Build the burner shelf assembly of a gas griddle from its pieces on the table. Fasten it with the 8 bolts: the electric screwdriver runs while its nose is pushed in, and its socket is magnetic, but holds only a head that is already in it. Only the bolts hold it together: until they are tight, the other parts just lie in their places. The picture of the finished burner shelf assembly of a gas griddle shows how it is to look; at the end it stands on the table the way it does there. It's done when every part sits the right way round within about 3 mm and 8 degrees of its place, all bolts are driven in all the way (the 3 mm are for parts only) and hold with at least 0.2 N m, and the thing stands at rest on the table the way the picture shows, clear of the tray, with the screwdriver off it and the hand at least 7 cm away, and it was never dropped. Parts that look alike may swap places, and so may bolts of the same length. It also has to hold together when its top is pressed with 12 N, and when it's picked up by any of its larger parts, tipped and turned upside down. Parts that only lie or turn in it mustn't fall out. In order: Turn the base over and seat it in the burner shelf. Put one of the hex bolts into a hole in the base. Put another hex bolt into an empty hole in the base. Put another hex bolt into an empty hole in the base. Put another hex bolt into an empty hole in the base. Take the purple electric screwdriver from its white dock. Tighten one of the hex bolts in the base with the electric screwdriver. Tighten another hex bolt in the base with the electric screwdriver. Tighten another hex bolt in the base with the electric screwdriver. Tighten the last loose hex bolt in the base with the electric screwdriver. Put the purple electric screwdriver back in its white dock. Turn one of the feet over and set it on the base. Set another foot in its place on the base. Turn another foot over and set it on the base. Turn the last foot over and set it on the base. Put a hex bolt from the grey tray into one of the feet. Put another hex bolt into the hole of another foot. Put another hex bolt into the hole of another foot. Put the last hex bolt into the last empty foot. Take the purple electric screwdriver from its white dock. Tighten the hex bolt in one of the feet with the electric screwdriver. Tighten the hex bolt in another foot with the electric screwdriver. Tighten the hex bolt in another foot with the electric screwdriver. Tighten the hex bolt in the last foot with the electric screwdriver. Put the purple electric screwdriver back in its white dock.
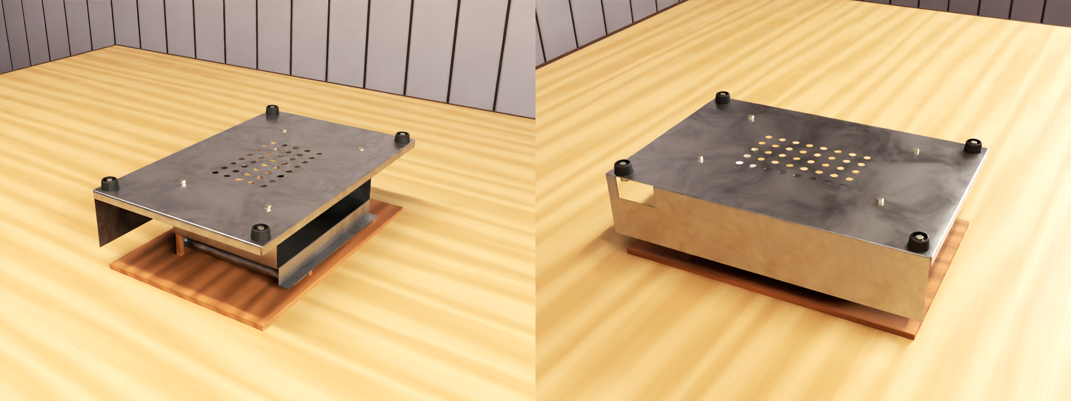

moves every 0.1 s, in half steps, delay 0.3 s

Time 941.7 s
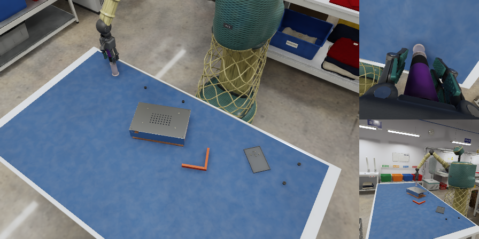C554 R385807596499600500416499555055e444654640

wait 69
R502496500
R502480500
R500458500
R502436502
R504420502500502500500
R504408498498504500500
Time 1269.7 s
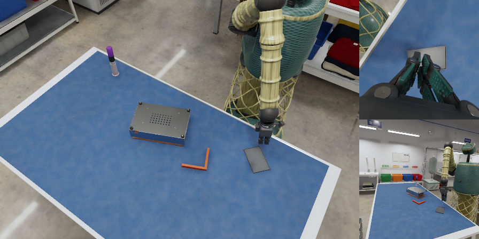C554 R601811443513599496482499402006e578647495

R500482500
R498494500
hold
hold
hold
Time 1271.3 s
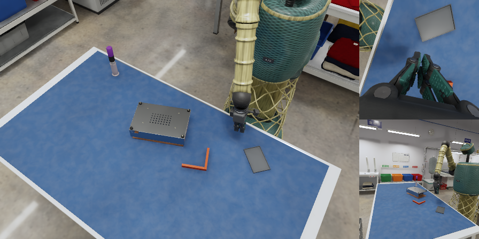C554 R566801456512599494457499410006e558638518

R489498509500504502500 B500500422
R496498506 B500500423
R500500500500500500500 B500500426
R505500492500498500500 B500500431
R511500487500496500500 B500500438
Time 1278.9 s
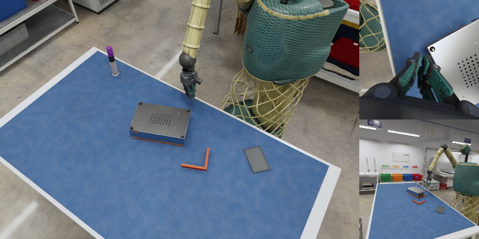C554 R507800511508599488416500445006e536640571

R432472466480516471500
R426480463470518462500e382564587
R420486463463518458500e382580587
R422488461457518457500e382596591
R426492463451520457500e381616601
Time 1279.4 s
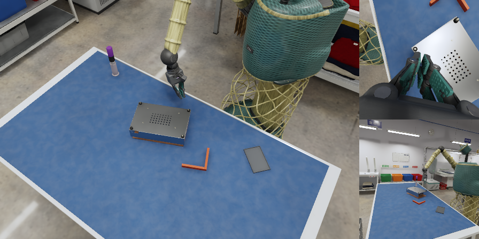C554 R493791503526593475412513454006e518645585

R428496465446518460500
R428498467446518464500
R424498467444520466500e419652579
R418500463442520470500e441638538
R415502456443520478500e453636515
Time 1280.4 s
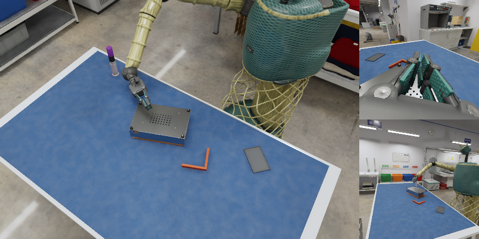C554 R449790482546511412413527458006e471710619

R440544468492510524500
R457546477497508520500
R477542484499504514500
R493534490
R500522494500502502500
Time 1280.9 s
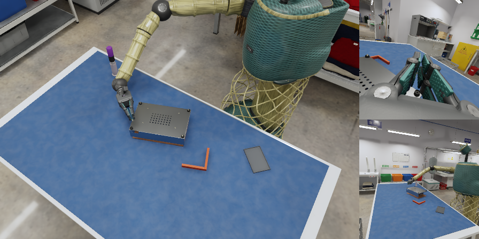C554 R428800473536502407407506464006e469734609

hold
R502500498500502500500
hold
hold
hold
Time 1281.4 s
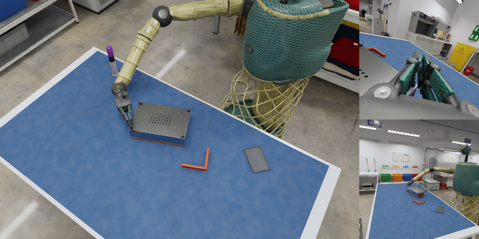C554 R426806472535503406406501465006e470741605

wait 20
R500502500
R502510500
R502518498
R502518498
R500512500
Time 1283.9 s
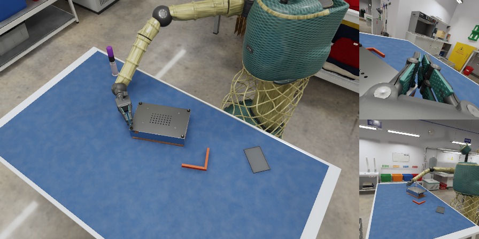C554 R426807471534503406406502466006e470741606

R500506500
hold
hold
hold
hold
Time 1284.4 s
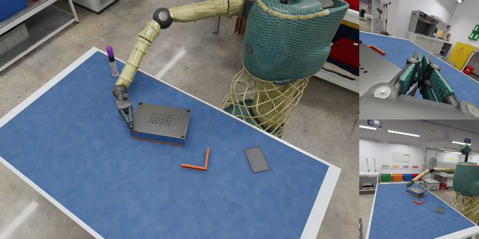C554 R427810471534503406406502466006e470743605

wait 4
R500502502
R500506502
R500510500
R502508500
R502504500
hold
hold
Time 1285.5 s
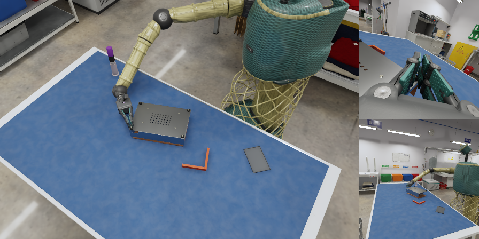C554 R426811471534503406406502466006e470745604

hold
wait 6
R500502498
R502504498
R502504498
R502502498
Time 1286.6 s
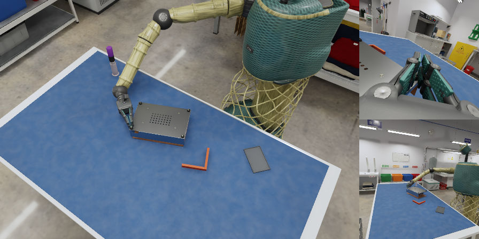C554 R427812471534503406406502466006e470745605

Re500496494
R500500500500500500509
R500500500
hold
hold
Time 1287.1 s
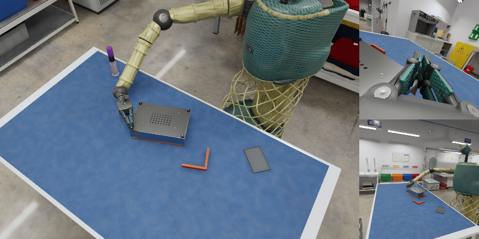C554 R427813471534503406406502466006e470745604

hold
hold
hold
hold
hold
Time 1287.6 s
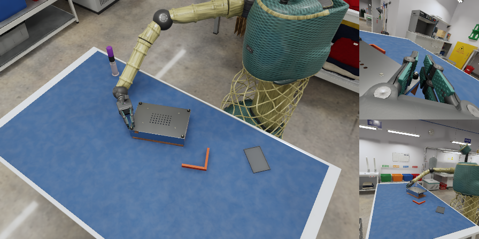C554 R427813471534503406406502466015e470745603

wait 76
R500490500
R500478500
R502466502
R502460506502498502506
R492462524509492509500
R485474543519486513505
R482480559527484520500
R479484571535484524506
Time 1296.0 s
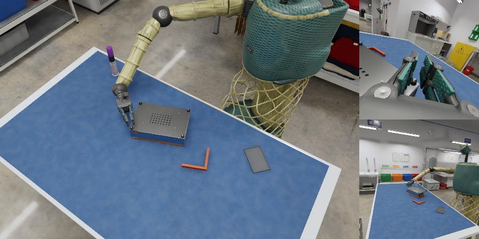C554 R427807472535504406406501465022e469740606

R475482583542484527500e514392495
R472480590548484529505
R470478594548486529500
R468478596548488527504
R468480598546492525500
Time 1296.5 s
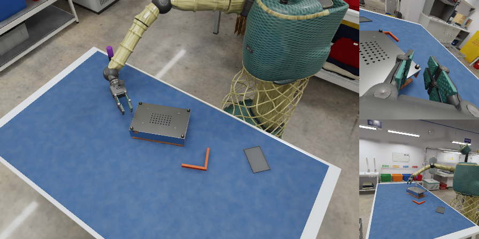C554 R421801489543535417412495453034e471718608

R468480596545494523505
R470478596543496523500e534422474
R470478596541496521505
R470476596539498519500
R468478598537502518504
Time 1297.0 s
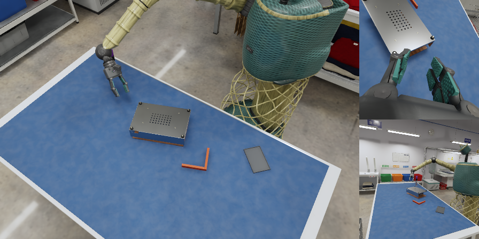C554 R412796515536574443418496443050e478692606

R468478598535502516500
R470476596533502514505e528458474
R470478594531504514500
R470476594529504514500
R470478596527506514500
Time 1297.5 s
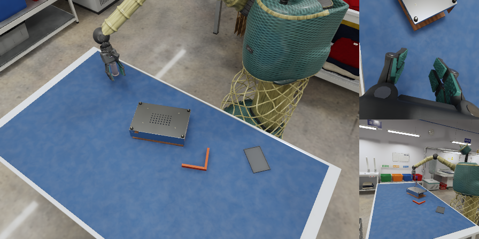C554 R403789542521594471418501443060e486676603

R468476596523506512500
R468478596519506509500
R466478594515508509505e507488510
R468476592509510509500
R470476590505508508500
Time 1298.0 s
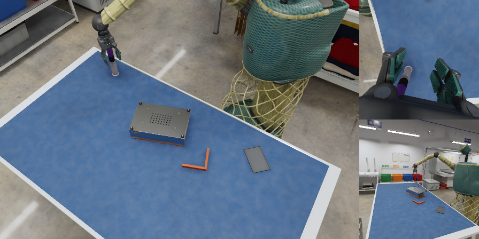C554 R394783568508600494415504447065e491668601

R477490577502506506500
R482508557500506504497
R490520531
R497526510500502502500
R502518500
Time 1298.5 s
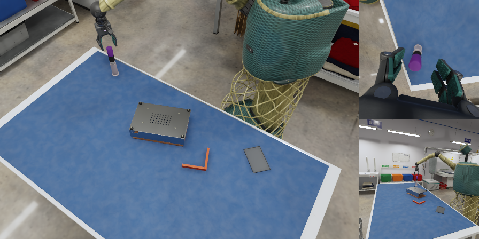C554 R386778592501600501411501454070e491665609

hold
hold
hold
hold
hold
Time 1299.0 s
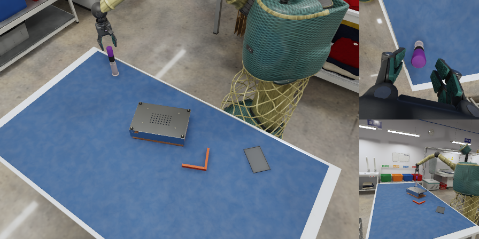C554 R385782596499600500410499456068e490667612

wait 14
R502506498
R504520498e497510490
R504536498
R502548498
R500554500
R500558500
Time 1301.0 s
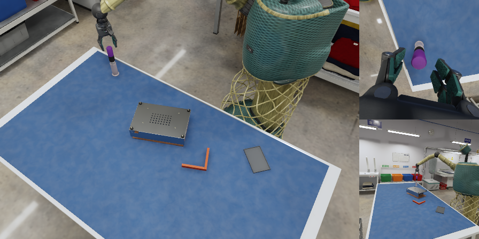C554 R385784596499600500410499456067e489668611

R500556500
R500552500
R500546500
R502534498
R502522498
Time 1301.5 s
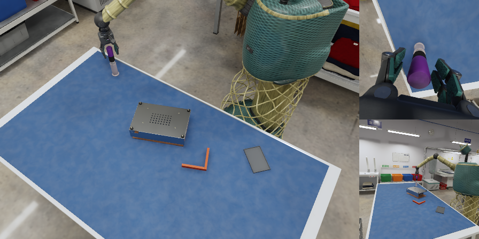C554 R385799596500600500410500456067e485676610

hold
R502500500
R502498500500500500460
R500500500500500500460
R500500500500500500460
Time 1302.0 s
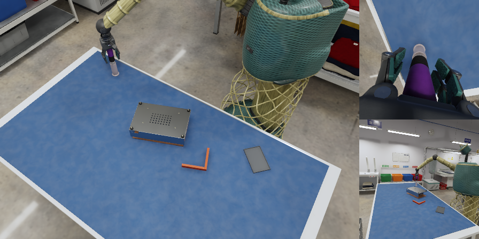C554 R385808596499600500410500456068e483680610

R502498500500500500460
R504500500502500500490
R502500500502500498490
R502500500500500498490
hold
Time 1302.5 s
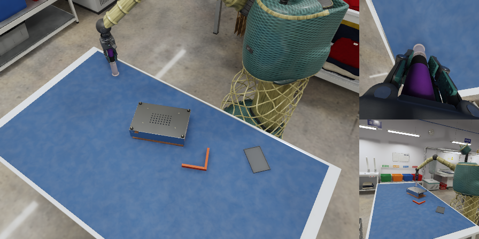C554 R385808596499600500410499456035e483680610

hold
hold
hold
hold
hold
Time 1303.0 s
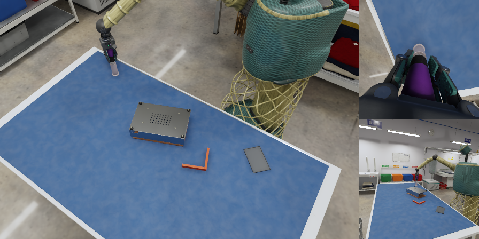C554 R385808596499600500410499456035e482680610

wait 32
R504498500
R502482500
R502460500e510478495
R502430498
R502410496
R502404498
R502402498
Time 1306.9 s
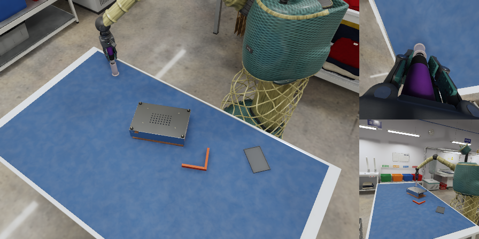C554 R385803596500600500410500456035e483678610

R509416487500510498500
R516436471502524498500e528472464
R528464446508536499500
R537484422514542499500
R544494413518542501500
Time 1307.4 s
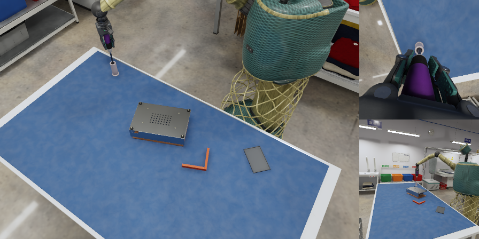C554 R386779594500600500408500461035e491666610

R546494409520540503500
R548494409518536505500e548508381
R546496407516532505500
R546496407512532505500
R546496409508532506500
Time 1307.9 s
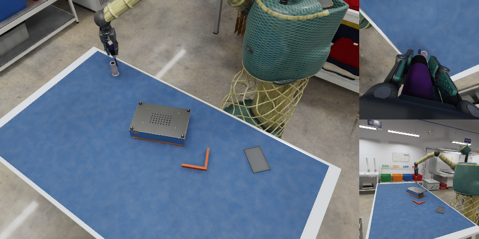C554 R397776573501599514400501498035e501663585

R548498409498532504500
R548498409490534499500e519492479
R548496409486536497500
R546496409482536495500e503486510
R546496407484538493500
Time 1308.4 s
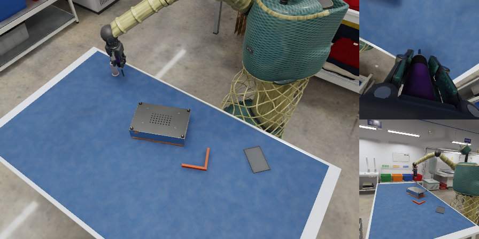C554 R410776548501598519404496529035e514666561

R546494411486542493500e502494504
R541498416490542493500e500494504
R535496428492540495500e500496504
R528498446498534498500e500500502
R521500461502530498500e498500502
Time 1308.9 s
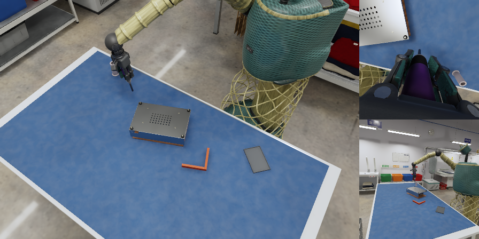C554 R423776523510599505422505562035e517664560

R514508475502520500500e489500509
R509518489500508500500
R504514498
R502502500
hold
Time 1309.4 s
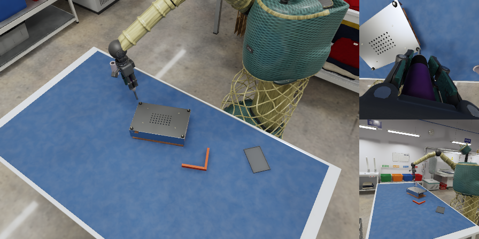C554 R429778511512599501441506580035e516664560

hold
hold
hold
hold
hold
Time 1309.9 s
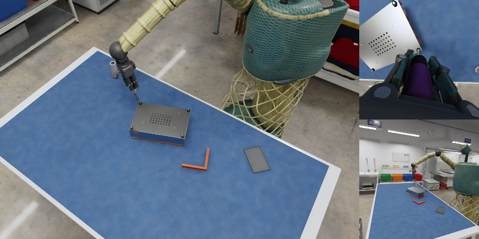C554 R429780511512599501441507580035e515664560

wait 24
R504498502500500502500
R510498505498500502500
R512498503498500502500
R512498505498502504500
R510500505
R510498503498500502500
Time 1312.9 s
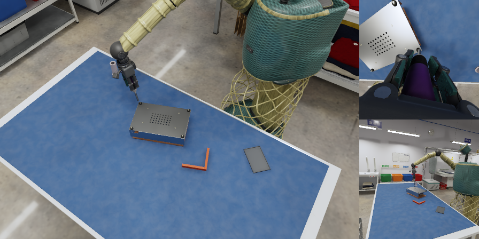C554 R430780511511599500441507580035e516663561

R508502501
R504504500
R502508500
R502508500
hold
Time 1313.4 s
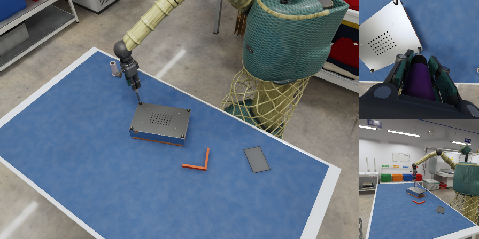C554 R433781512509600498441507581035e518660561

hold
hold
hold
hold
hold
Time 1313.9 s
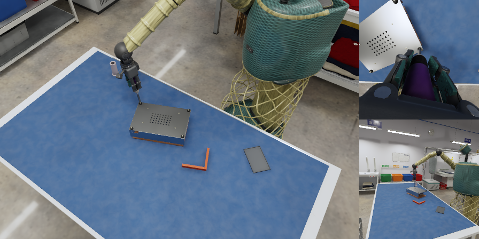C554 R433783512509600498441507581035e518661561

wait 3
R500498500
R500502500
hold
R502502498
hold
R502500500
hold
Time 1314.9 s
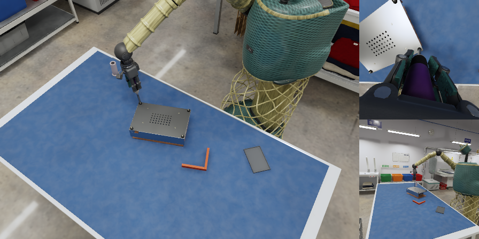C554 R433783512509600498441507581035e517662561

hold
hold
hold
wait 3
R502496500500500502500
R504494500500500504500
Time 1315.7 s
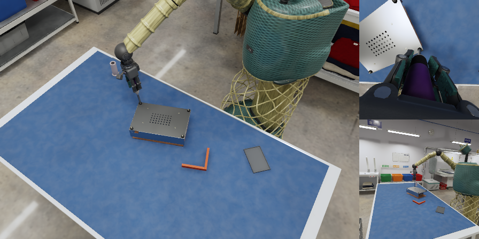C554 R433784512509600498441507581035e517662561

R508492499500500506500
R510492499499500508500
R512494501499500508500e516484503
R512496501499500508500
R510494501500500506500e507484508
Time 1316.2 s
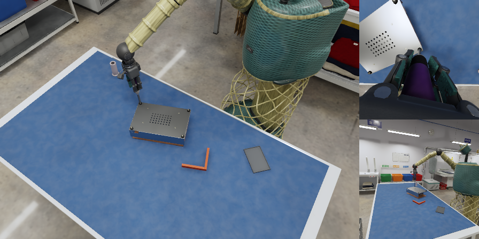C554 R434783512506600498441505581035e519660561

R510496501502500504500e501486510
hold
hold
hold
hold
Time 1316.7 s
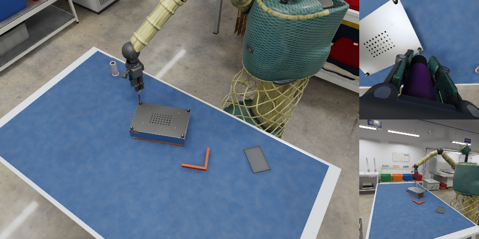C554 R437783512500600498441502581035e522656562

hold
hold
hold
hold
hold
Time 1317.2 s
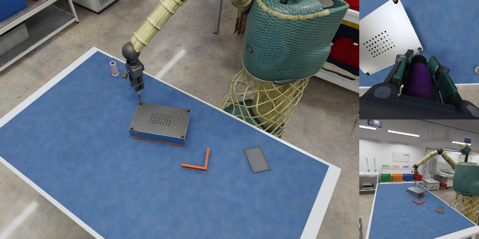C554 R437783512500600498441502581035e522656562

hold
R500498498
R500500498
hold
R502498500
R502498500498500502500
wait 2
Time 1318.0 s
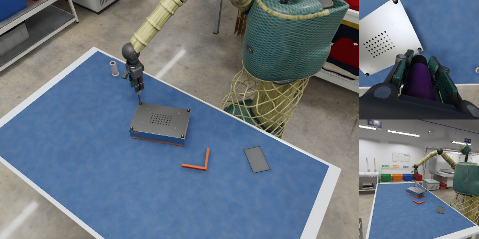C554 R436783512500600498441502581035e522656562

hold
hold
hold
hold
hold
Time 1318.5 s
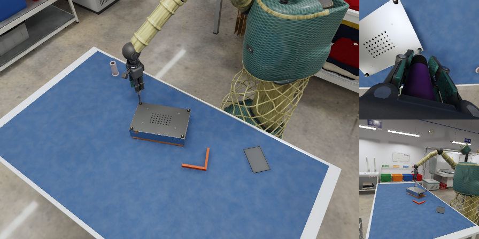C554 R437784512500600498441502581035e522656562

hold
hold
R500500500
R502502500
R502506500
R500508500
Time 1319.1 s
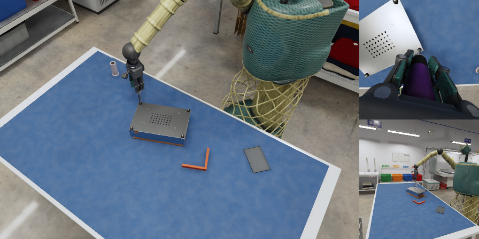C554 R437784512500600498441502581035e522656562

R500508500
hold
hold
hold
R500506498
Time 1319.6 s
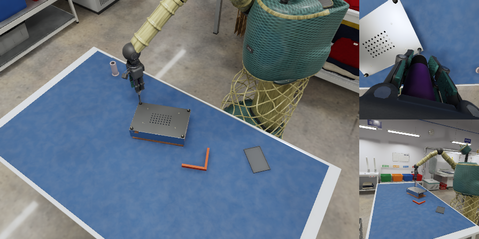C554 R437784512500600498441502581035e522656562

hold
hold
hold
hold
hold
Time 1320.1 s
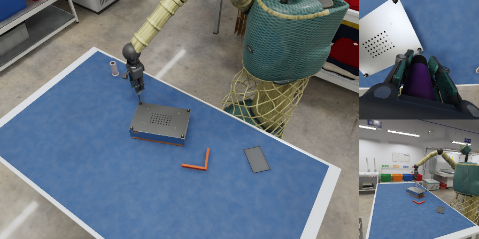C554 R437784512500600498441501581035e522656562

hold
hold
hold
hold
hold
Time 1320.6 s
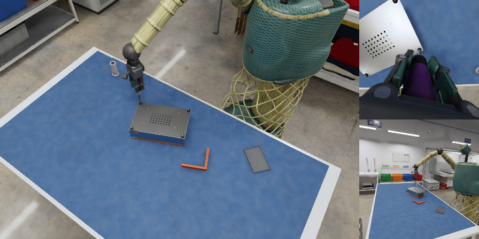C554 R437784512500600498441501581035e522656562

hold
R500506500
R500508500
hold
R500508498
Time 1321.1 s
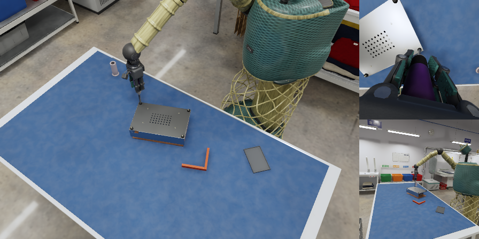C554 R437784512500600498441501581035e522657562

R500510498
hold
hold
hold
R500510500
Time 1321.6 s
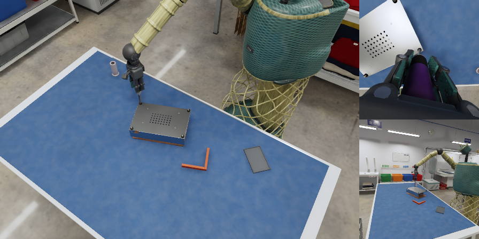C554 R437785512500600498441501581035e521657562

hold
hold
hold
hold
hold
